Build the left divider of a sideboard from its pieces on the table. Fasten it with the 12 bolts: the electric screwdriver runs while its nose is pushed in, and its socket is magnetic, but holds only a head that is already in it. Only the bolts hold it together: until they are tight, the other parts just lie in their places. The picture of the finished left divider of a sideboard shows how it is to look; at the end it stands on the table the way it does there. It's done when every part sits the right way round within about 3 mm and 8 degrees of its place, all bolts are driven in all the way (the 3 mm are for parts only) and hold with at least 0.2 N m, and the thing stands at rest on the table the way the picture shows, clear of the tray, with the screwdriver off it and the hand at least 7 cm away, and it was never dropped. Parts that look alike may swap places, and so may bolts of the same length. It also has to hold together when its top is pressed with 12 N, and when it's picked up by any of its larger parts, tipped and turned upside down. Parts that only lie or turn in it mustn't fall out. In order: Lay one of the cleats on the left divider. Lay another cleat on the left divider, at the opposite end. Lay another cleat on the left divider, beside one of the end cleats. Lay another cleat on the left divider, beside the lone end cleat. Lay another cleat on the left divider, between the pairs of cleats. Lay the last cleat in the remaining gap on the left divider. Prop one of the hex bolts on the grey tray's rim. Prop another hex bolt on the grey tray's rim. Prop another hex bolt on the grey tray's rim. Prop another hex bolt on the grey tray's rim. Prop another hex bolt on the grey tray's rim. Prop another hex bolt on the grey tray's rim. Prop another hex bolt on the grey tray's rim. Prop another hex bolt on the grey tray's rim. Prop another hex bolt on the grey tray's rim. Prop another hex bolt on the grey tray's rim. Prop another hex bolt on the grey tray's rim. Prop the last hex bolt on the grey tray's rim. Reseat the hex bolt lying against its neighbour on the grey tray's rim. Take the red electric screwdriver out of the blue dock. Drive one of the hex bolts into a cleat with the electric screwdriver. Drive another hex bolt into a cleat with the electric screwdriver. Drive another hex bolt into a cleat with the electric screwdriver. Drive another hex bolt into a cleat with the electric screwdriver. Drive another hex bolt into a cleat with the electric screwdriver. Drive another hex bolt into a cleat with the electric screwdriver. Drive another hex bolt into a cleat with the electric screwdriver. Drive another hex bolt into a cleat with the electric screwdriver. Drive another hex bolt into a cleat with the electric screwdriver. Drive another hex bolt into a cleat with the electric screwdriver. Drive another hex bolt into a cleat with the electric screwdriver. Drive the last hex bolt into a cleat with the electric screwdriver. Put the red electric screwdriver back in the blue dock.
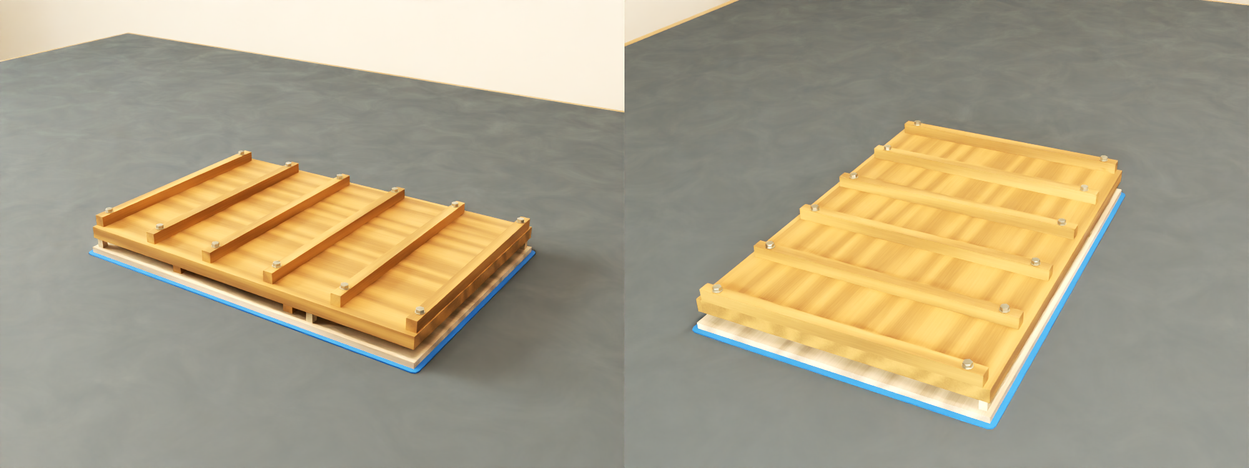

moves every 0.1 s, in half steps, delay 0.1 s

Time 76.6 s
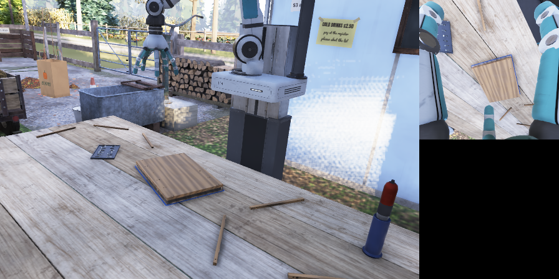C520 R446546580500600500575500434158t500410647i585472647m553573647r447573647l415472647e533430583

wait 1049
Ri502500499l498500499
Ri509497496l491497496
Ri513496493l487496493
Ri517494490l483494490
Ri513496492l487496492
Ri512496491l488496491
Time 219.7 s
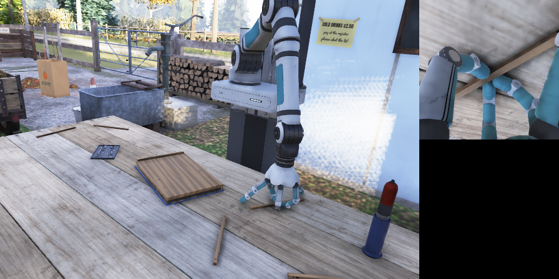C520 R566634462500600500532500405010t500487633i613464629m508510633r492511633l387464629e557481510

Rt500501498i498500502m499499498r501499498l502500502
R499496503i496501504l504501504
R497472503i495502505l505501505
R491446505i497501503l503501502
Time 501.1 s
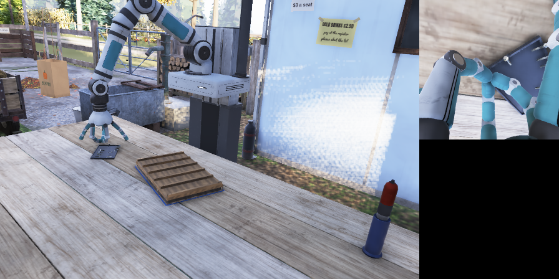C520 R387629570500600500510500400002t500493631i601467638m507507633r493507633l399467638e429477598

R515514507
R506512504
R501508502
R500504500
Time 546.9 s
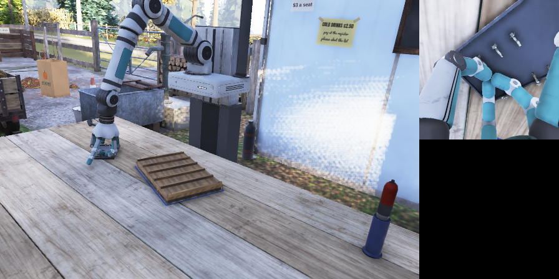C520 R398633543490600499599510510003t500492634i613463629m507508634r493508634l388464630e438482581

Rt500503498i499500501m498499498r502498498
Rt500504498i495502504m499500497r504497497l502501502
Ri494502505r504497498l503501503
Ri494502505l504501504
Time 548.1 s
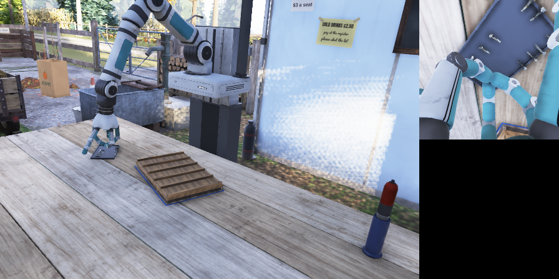C520 R397624547491600501598509485001t500494632i602467638m506506633r493509634l396466637e440475586

R492498556498594494500m497500498
R492498558496594495500i499500500l498500499
R490498558496594495500
R492500558495594498500
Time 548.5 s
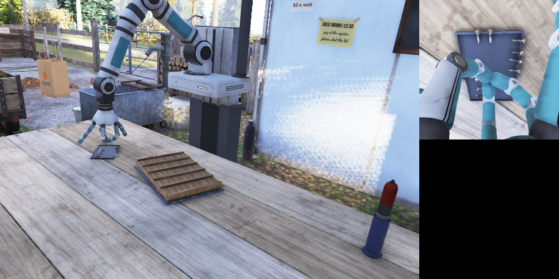C520 R395623561498600503557503418001t500494632i601467638m507506633r493509634l396466637e437473592

R494506551496586499500
R495518540497568499500
R496522527497544499500
hold
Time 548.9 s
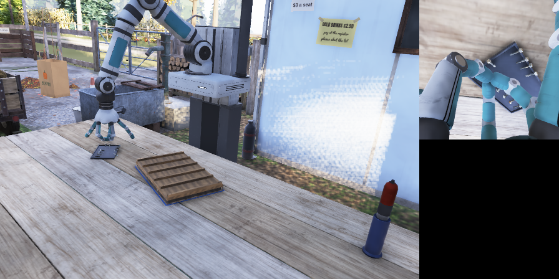C520 R393626570500600500502500400001t500494632i602467638m507506633r493509634l395466637e433473597

hold
R501498502500500500500r504497497
hold
Rm497501499
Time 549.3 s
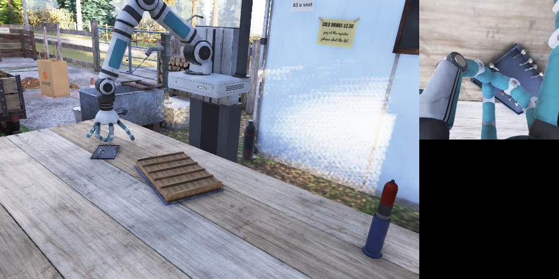C520 R393627571500600500498500400001t500494632i602467638m507506633r493509634l395466637e432474598

hold
hold
hold
hold
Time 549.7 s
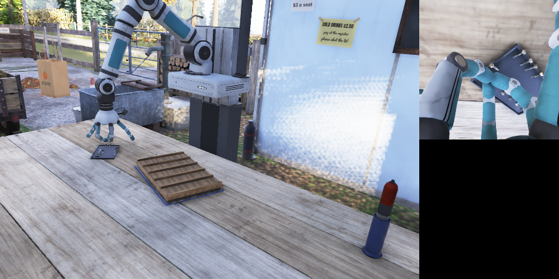C520 R393627571500600500498500400001t500495632i602467638m507507633r493509634l395466637e432474598

hold
hold
Rt500501499
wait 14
R505500502
R519506506
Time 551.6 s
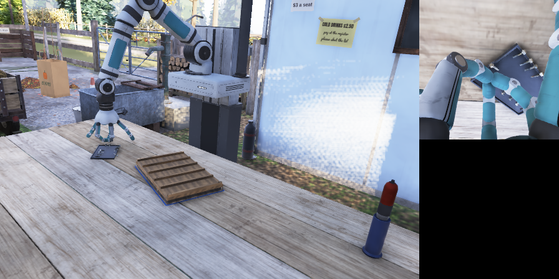C520 R393627571500600500498500400001t500495632i602467638m507507633r493509634l395466637e432474598

R530512509
R524516509
R513514506
R505510502
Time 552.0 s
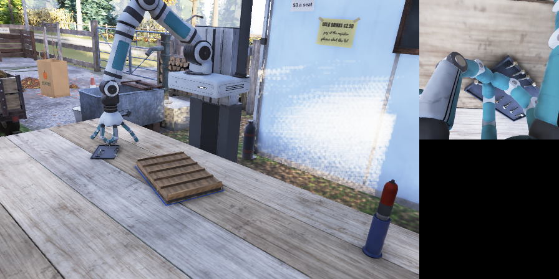C520 R398630572500600500498500400001t500495632i602467638m507507633r493509634l395466637e432474597

R501506502
R501506502
R501504502
hold
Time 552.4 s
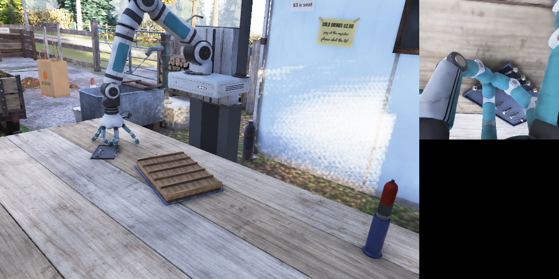C520 R398632573500600500498500400001t500495632i602467638m507507633r493509634l395466637e431476596

hold
hold
hold
hold
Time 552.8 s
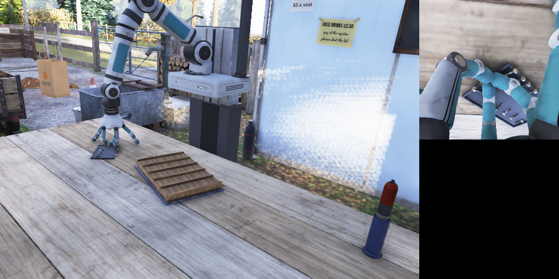C520 R398632573500600500498500400001t500495632i602467638m507507633r493509634l395466637e431476596

Rr503498498
Rt501500500m499500499r501499499l499500499
Rm500501500r500501500l499500500
Rt500499500
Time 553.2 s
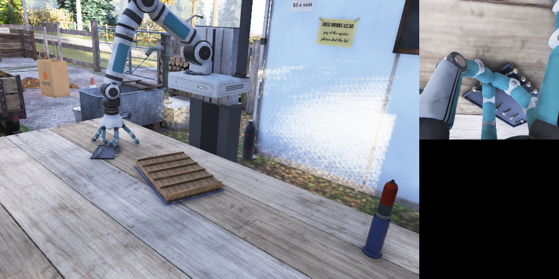C520 R398632573500600500498500400001t500495632i602467638m507507633r493509634l395466637e431476596

Rt500498500m501501500r499501500l499500499
Rm501501500r499501500
Rt500497500m502503500r498503500
Rt500492500i503499498m503505500r496505500l498499499
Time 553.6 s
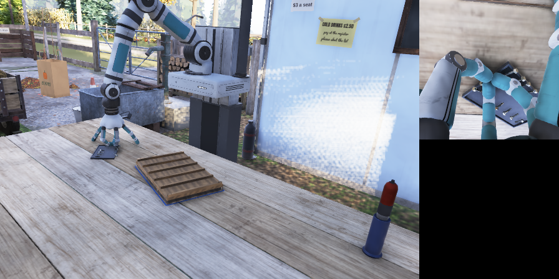C520 R398632573500600500498500400004t500493632i602467638m507508633r493510633l395467636e431476596

Rt500491500i507498495m503506499r496506499l495498496
Ri508498494r498503499l494497495
Ri507498494m501502500r500501500l495498495
Ri505498496m500501500r501499500l496499496
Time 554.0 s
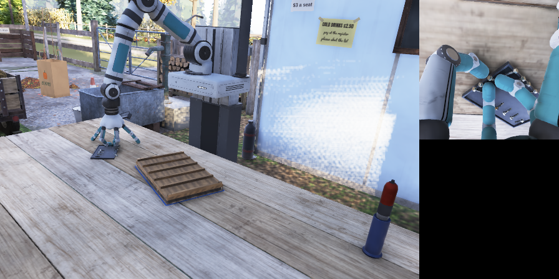C520 R398632573500600500498500400016t500485632i606466635m510512633r489514633l392465634e431476596

Rl497499497
Ri502499498l498499498
hold
Rl496499496
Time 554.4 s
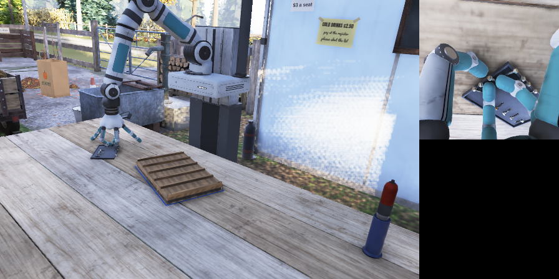C520 R398632573500600500498500400018t500484632i613463629m510514633r490514633l390464632e431476596

Ri503499497
Ri504499496
Ri504499496
Rl498499497
Ri502499498
hold
Rl498499498
Ri503499497l498499498
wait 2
Rl496499496
hold
Rl497499498
Rl495499496
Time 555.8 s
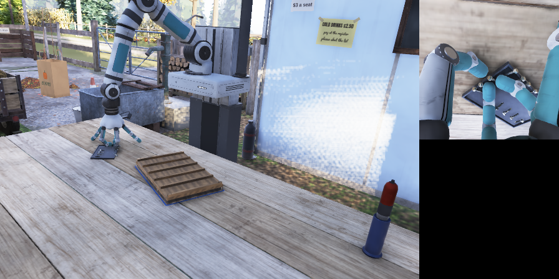C520 R398632573500600500498500400018t500484632i611464631m510514633r490514633l392465633e431476596

Rl496499496
Rl497499497
hold
hold
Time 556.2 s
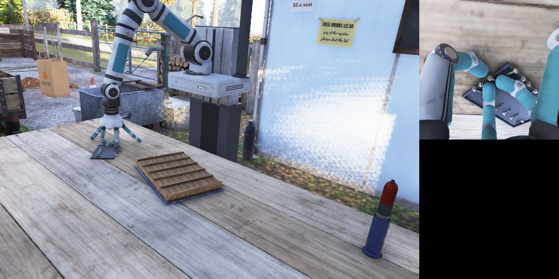C520 R398632573500600500498500400018t500484632i611463630m510514633r490514633l388464630e431476596

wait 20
R501492502t500498500m500501500r500501500
R501472502
R502454499500494500500
R499450490502474499500
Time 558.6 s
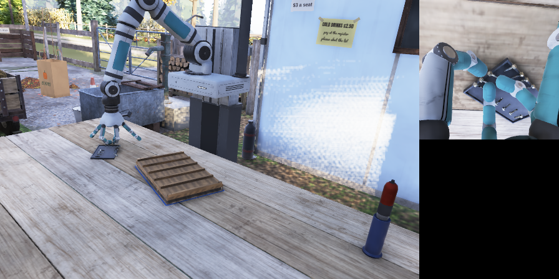C520 R398630573500600500498500400019t500482632i611463630m510514633r490514633l387463629e432474597

R492460477503450501500
R488482466503428501500
R488500460504416501500
R488506460505410502500
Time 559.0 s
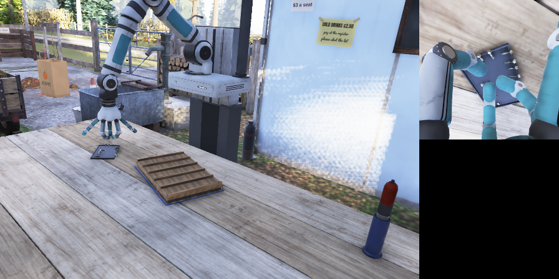C520 R397622567499600502540502409020t500482632i611463630m510515633r490515633l387463629e436470597

R486506458504408505500
R486506460504408505500
R488504460502408506500
R486504460499410504500
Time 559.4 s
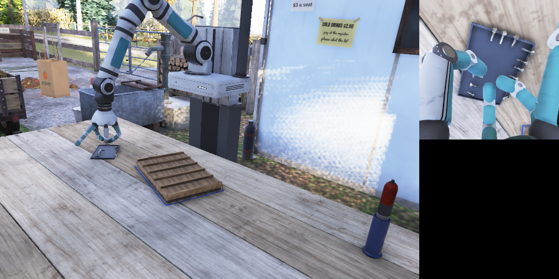C520 R394624558495600503586506449020t500482632i611463630m510515633r490515633l387463629e437474591

R487506462499414504500
R489504468499428504500
R492502477499446504500
R496500489499472503500
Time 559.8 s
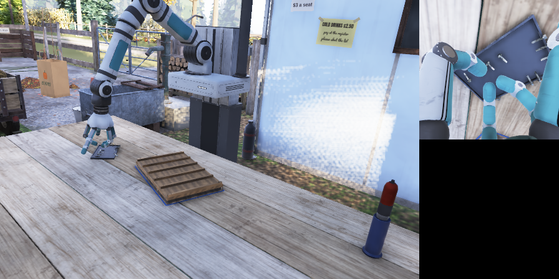C520 R391625549491600499599510514020t500482632i611463630m510515633r490515633l387463629e437477588

hold
hold
hold
hold
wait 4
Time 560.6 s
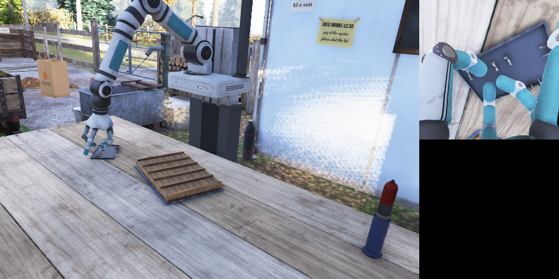C520 R390625548490599497597510521020t500482632i611463630m510515633r490515633l387463629e437477587

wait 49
R499502509
R496512525
R495520534
R494522532
R494518521
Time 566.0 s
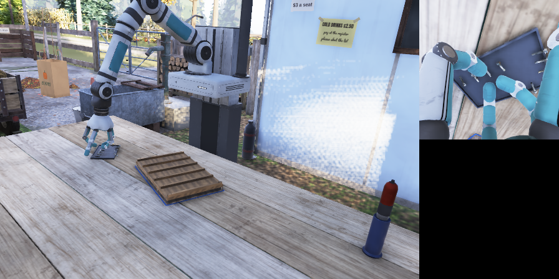C520 R390628552490599497597510521020t500482632i611463630m510515633r490515633l387463629e435478589

R498514511
R499510504
R501508502
R501504502
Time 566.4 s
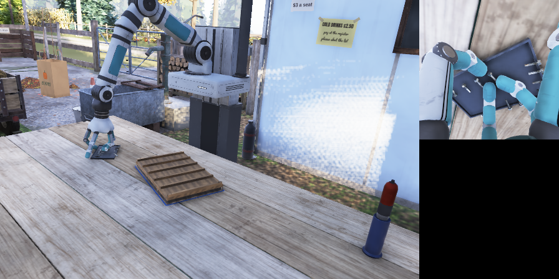C520 R389632555490599497597510521020t500482632i611463630m510515633r490515633l387463629e433480589

R501504502
hold
hold
hold
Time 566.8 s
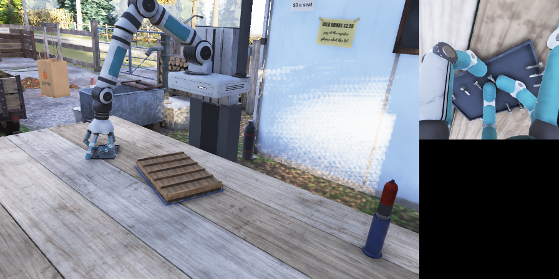C520 R389633555490599497597510521020t500482632i611463630m510515633r490515633l387463629e432481588

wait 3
Rt500501500i501500499m500499500r500499500
Rt500504500m498496500r502496500
Rt500505500m497496500r503496500
Rm497496500r503496500
Rt500505500m497496500r503496500
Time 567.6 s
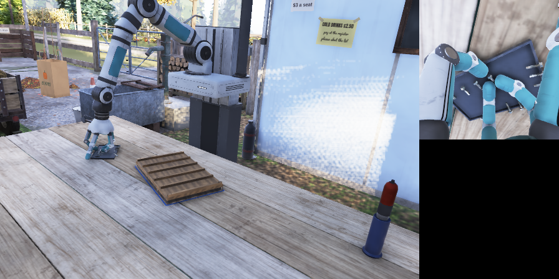C520 R389633555490599497597510521014t500485632i611464631m509512633r491512633l387463629e432481588

Rt500505500m497496500r503496500
Rm497496500r503496500
Rt500505501m496495500r504495500
Rt500505500m495495501r505495501
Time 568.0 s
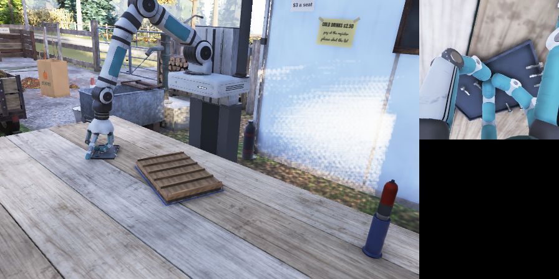C520 R389633555490599497597510521005t500490632i610464631m507508634r493508634l387463629e432481588

Rt500501499m498499498r502499498
Ri500501500m497499496r503499496l504501504
Rt500500498i498501501l506502505
Rt500503499i498501502m495497498r505497498
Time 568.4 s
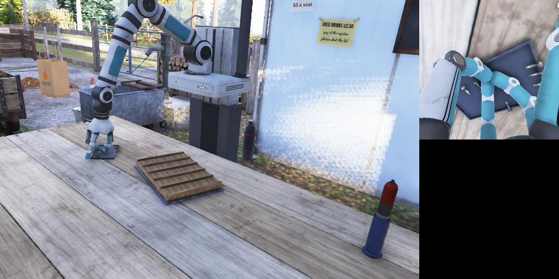C520 R389633555490599497597510521001t500492632i610464632m507506634r493506634l388463630e432481588

Ri499500501
Rl505502504
R501492502500502500500
R499468504500510500500l504501503
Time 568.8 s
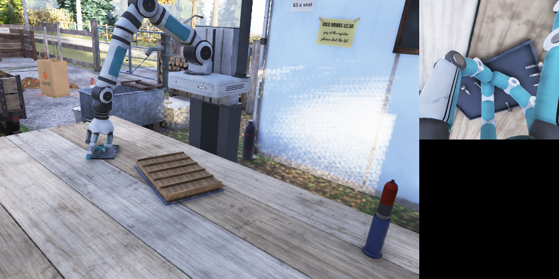C520 R389632555490599497597510521000t500493633i607466635m507505634r494505634l394465634e433481588

R496454508499528498500t500503498m495497496
R491466518501558496500i499500500
R488488525500582494500
R484498527498590494500r505497496
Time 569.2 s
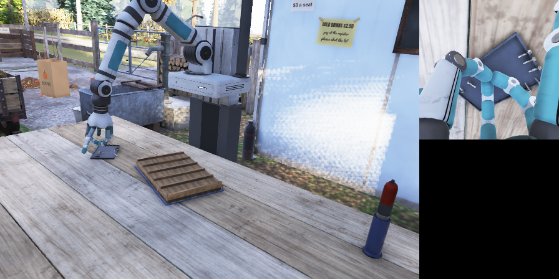C520 R388626557491600500600509498000t500493633i607465635m507505635r494505635l398467638e434476591

R482498527498592494500i496501503
R484496529499592496500
R484498529497592497500
R484500529495590498500
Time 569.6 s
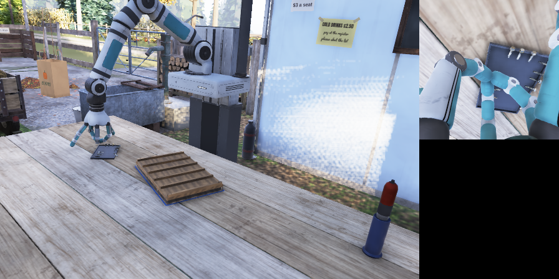C520 R384626562496600503575505434000t500493633i604466637m507505635r494505635l398467638e431477594

R484502529495586498500
R487508523495572498500
R491510518497552499500
R497506510500526500500
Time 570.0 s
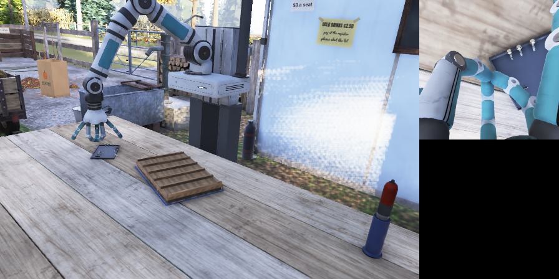C520 R381627568500600500521500402000t500493633i602467638m507505635r494505635l398467638e428478598

hold
hold
hold
hold
hold
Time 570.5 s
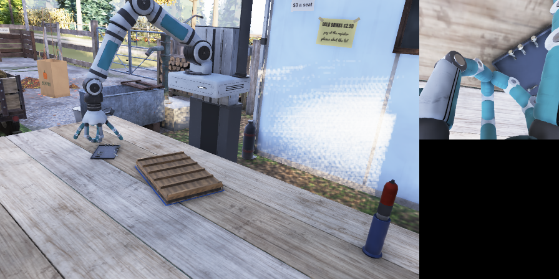C520 R381628569500600500510500400000t500493633i602467638m507505635r494505635l398467638e427479598

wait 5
Rt500502499
hold
hold
hold
hold
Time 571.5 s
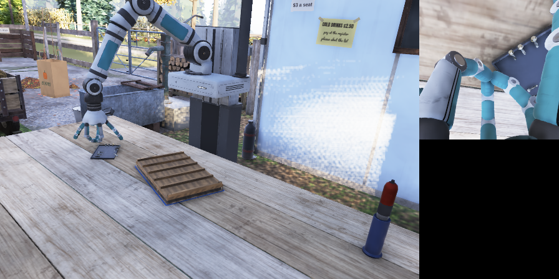C520 R381628569500600500510500400000t500493633i602467638m507505635r494505635l398467638e427479598

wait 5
Rr505498496
hold
hold
hold
R503498501
R516504509
R529510516
R525514512
R515514507
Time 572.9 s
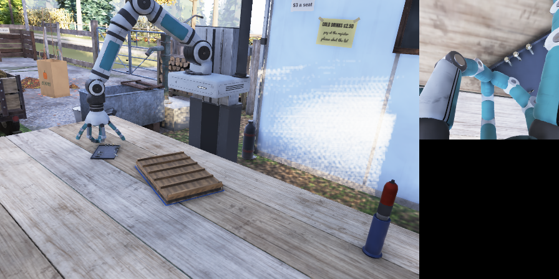C520 R384629571500600500510500400000t500493633i602467638m507505635r494505635l398467638e428478598

R508512504
R503508501
R501506502
R501504502
